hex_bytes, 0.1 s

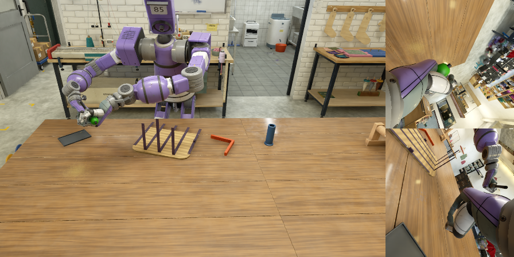R -549 691 1180, -7 87 -49, 83 -22 -51, 0, tips 17 39 106, 19 51 108, 7 45 63, -10 42 56. L -436 483 908, -77 -33 -55, 25 -94 22, 0, tips 35 -65 102, 20 -39 66, 6 -38 66, -9 -36 60. Base. Camera 1547, 1 50 86, 100 -2 0

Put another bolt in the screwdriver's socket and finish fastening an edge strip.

8038407FC7EC79E791FFF8008008008008008008008008008008008007E48098128037988E4FFF800800800800800800800800800800800800800800800
